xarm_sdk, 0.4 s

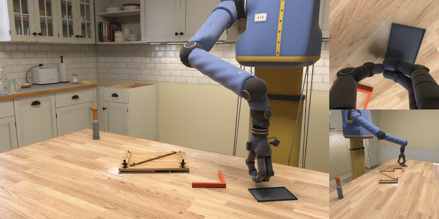R 742 124 42, 0 0 -100, 71 70 0, 0, tips 0 -10 158, 15 6 159, -15 8 160. Base. Camera 1840 395 523, -83 -52 -19, -53 85 0
arm.set_servo_cartesian([742.2, 124.2, 41.9, 179.8, 0.2, 134.6])
arm.set_gripper_position(0)
arm.move_thumb(0.0, -10.3, 158.4)
arm.move_index(15.2, 6.0, 159.0)
arm.move_middle(-15.2, 8.0, 160.2)
base.move(0.0, 0.0, 0.0)

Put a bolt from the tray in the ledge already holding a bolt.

arm.set_servo_cartesian([757.4, 43.0, 49.3, 179.8, 0.1, 166.1])
arm.set_gripper_position(1)
arm.move_thumb(0.0, -8.6, 157.3)
arm.move_index(15.2, 6.0, 158.9)
arm.move_middle(-15.2, 5.8, 159.2)
base.move(0.0, 0.2, 0.0)
